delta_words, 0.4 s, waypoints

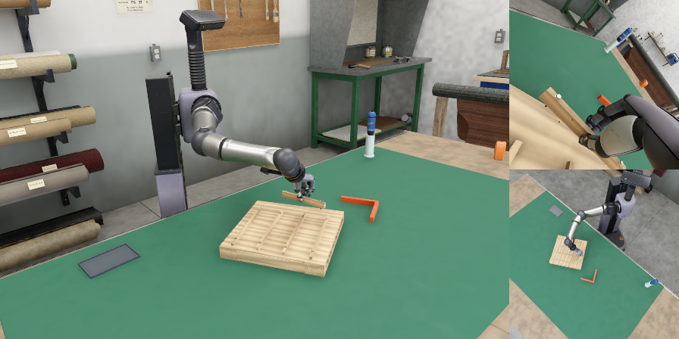R 131 565 1170, 5 100 7, 64 -8 76, 1, tips 13 33 104, 19 46 105, 5 47 105, -8 36 49. Base. Camera 654, -2 37 93, 100 4 0

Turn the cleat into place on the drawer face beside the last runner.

R right 37 down 1 near 47 cw 31 close 1t501505499i499497499m500497499r500500500 B500500500
